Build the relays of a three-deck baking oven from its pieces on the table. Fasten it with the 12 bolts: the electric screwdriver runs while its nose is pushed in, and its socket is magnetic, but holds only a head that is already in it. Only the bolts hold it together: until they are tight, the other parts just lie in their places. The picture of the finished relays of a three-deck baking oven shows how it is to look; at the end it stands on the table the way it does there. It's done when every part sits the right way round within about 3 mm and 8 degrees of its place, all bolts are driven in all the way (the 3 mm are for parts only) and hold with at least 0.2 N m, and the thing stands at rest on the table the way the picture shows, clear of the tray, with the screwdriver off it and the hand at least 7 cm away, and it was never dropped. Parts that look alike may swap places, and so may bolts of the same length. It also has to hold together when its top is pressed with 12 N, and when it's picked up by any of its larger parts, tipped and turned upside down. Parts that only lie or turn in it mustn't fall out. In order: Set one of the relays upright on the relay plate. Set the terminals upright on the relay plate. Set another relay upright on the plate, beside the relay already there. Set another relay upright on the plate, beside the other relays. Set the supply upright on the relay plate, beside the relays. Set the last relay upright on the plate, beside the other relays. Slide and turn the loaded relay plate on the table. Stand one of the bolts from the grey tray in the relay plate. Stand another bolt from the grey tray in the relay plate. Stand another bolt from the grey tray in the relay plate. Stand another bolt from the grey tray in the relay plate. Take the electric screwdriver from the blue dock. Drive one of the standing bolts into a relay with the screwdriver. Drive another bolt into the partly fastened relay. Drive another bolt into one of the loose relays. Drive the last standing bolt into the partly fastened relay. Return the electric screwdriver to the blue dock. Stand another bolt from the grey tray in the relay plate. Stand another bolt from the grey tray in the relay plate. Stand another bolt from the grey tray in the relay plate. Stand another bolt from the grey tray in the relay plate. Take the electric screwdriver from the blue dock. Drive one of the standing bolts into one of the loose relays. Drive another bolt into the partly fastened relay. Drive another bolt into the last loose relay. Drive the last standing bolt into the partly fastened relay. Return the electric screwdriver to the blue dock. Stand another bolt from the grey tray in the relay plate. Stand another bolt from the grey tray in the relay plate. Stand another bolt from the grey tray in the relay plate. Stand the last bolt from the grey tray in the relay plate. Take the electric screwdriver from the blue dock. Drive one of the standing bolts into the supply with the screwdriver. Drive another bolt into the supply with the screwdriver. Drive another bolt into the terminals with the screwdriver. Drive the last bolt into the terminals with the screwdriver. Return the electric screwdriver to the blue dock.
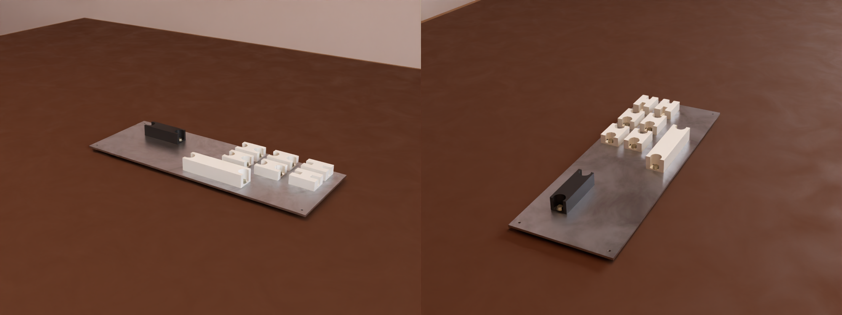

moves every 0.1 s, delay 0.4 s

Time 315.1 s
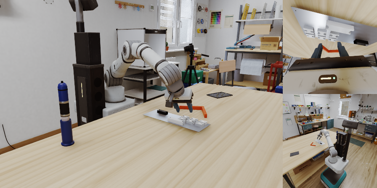C515 R548587488536581546410516541051e487522544

R516502489481468502505
R517505490482468503500
R517510491484470503500
R515511492486472503500
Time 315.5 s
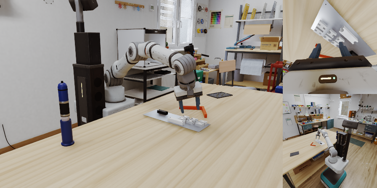C515 R553585484520593531403523494061e495524546

R511511493489478503500
R508512494492484503500
R504510496495491502500
R501507498
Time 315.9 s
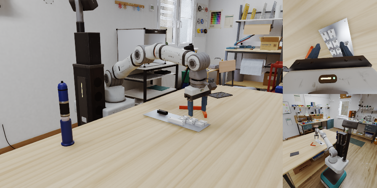C515 R560588480506599512416512447066e502528549

R499505500499499500500
hold
hold
hold
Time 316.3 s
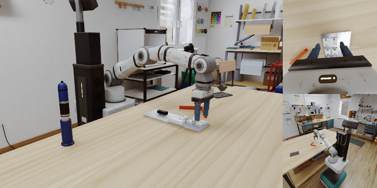C515 R564592477501600501432501427066e506529550

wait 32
R501502499
R501505499
R500509499
R500511500
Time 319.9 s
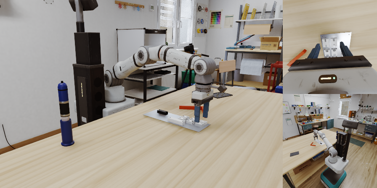C515 R563594477501600500432500426066e506528551

R500510500
R501508500
hold
hold
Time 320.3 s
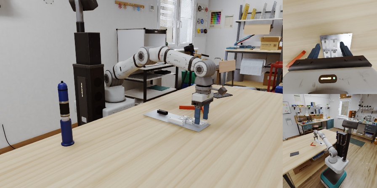C515 R563596477501600500432500426066e506529550

R500500500500500500460
R500500500500500500460
R500500500500500500460
hold
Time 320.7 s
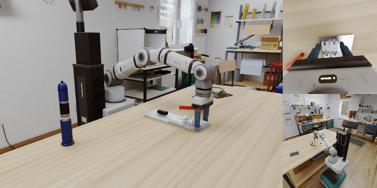C515 R564599477501600500432500426066e506530550

R500500500500500500460
R500500500500500500490
R500500500500500500490
R500500500500500500490
hold
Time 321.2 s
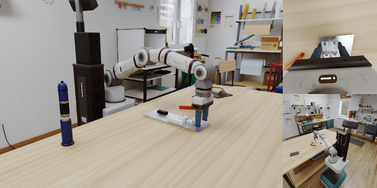C515 R564599477501600500432500426052e506530550

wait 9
R500500501
R499499502500499500500
R498499505500497500500
R497498508500495500500
R496498512501493501500
R495498515501490501500
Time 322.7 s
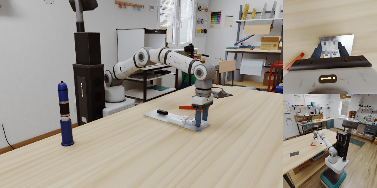C515 R564599477501600500433500426052e506530550

R494498518500488501500
R492498522500487501500
R491497525500485501500
R489497527501483501500
